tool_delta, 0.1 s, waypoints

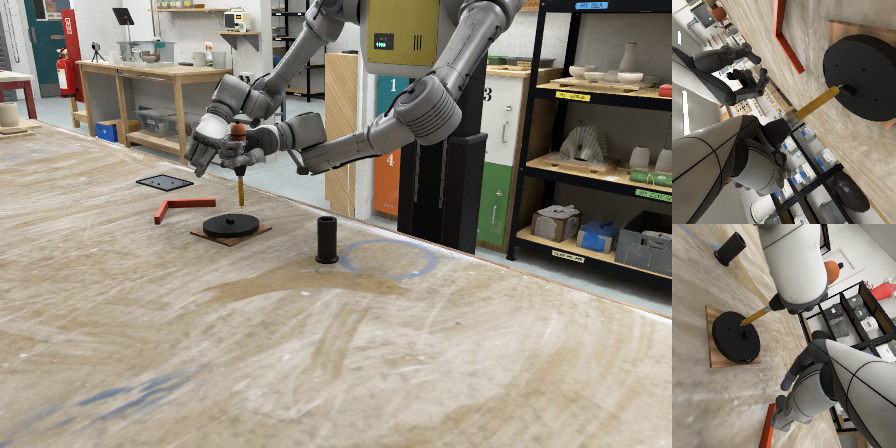R -329 351 1273, -42 90 -13, 4 -13 -99, 1, tips 18 38 122, 19 63 124, 7 47 80, -11 43 71. L -229 285 1121, -31 8 -95, 95 -7 -32, 0, tips 22 -64 115, 22 -41 73, 6 -40 73, -10 -36 67. Base. Camera 457, 0 35 94, 100 -1 0

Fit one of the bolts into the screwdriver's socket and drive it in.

R496491509509510522499t500500500i500500500m500500500r500500500 L518501499500501500500t502493495i501492486m501491491r500491491 B500499500
